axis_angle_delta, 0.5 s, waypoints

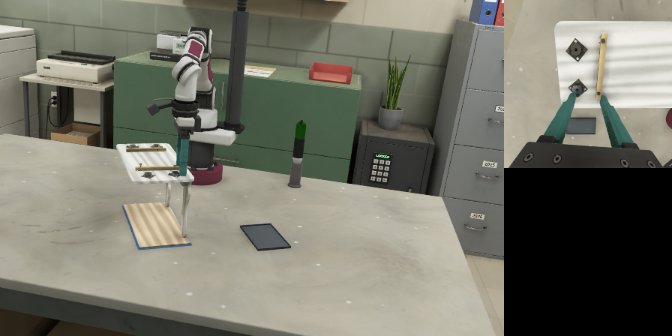R 489 85 204, 0 -1 -100, -90 -44 1, 47. Camera 1778 473 669, -94 -15 -32, -19 98 9

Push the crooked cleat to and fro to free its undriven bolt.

position: 0.0 0.1 0.0; rotation: 0.75 -0.13 0.64 0.1; gripper: 3.9
